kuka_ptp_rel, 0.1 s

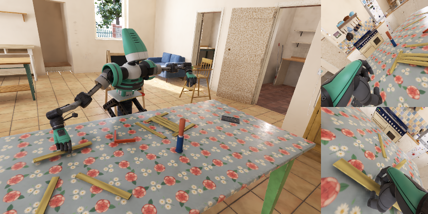R joints 17 56 39 57 63 -73 -44, 413 -731 772, -1 1 -100, 99 -12 -1, 15, tips 17 26 106, 17 67 108, 6 45 63, -10 43 56, -22 42 51. L joints 98 78 -69 114 95 -53 2, 549 238 1008, 22 -16 -96, -79 55 -27, 25, tips 16 -19 106, 17 -74 107, 6 -43 74, -10 -40 66, -21 -39 60. Torso joints 167. Base. Camera 1343 -1031 1424, -61 70 -38, 74 67 6

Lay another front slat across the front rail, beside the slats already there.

R: PTP_REL {A1 -1.41, A2 -0.58, A3 0.54, A4 3.71, A5 -0.01, A6 -1.60, A7 0.99}
R: GRIP(0.4)
L: PTP_REL {A1 -0.01, A2 -0.04, A3 -0.01, A4 -0.05, A5 0.00, A6 0.00, A7 -0.02}
L: GRIP(24.5)
